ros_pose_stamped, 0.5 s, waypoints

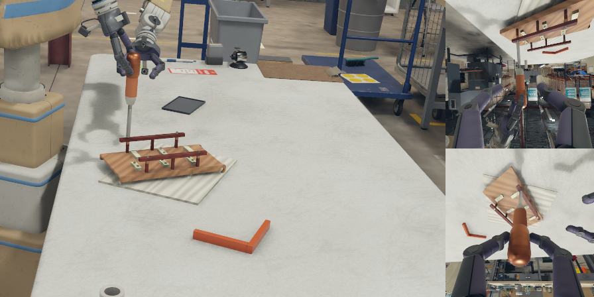R 384 -138 255, 45 6 -89, -13 99 0, 29, tips 0 -23 145, 0 22 145. L 355 -17 206, 24 -92 -31, 97 25 0, 60, tips 0 39 146, 0 -37 146. Base. Camera 1030 -1779 739, -22 91 -36, 96 27 9
right_pose: {position: {x: 0.3843, y: -0.1384, z: 0.2546}, orientation: {x: -0.064, y: 0.971, z: 0.014, w: 0.232}}
right_gripper: {position: 0.0288}
right_thumb: {thumb_x: 0.0000, thumb_y: -0.0232, thumb_z: 0.1451}
right_index: {index_x: 0.0000, index_y: 0.0222, index_z: 0.1453}
left_pose: {position: {x: 0.3550, y: -0.0167, z: 0.2058}, orientation: {x: 0.497, y: 0.639, z: -0.358, w: 0.465}}
left_gripper: {position: 0.0596}
left_thumb: {thumb_x: 0.0000, thumb_y: 0.0387, thumb_z: 0.1460}
left_index: {index_x: 0.0000, index_y: -0.0375, index_z: 0.1463}
base: {forward: 0.0000, left: 0.0000, turn_left: 0.000}

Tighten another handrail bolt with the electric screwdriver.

right_pose: {position: {x: 0.3844, y: -0.1386, z: 0.2548}, orientation: {x: -0.064, y: 0.971, z: 0.013, w: 0.232}}
right_gripper: {position: 0.0146}
right_thumb: {thumb_x: 0.0000, thumb_y: -0.0004, thumb_z: 0.1354}
right_index: {index_x: 0.0000, index_y: -0.0102, index_z: 0.1298}
left_pose: {position: {x: 0.3710, y: -0.0793, z: 0.2053}, orientation: {x: 0.497, y: 0.639, z: -0.359, w: 0.465}}
left_gripper: {position: 0.0534}
left_thumb: {thumb_x: 0.0000, thumb_y: 0.0360, thumb_z: 0.1459}
left_index: {index_x: 0.0000, index_y: -0.0351, index_z: 0.1462}
base: {forward: -0.0001, left: 0.0001, turn_left: 0.000}
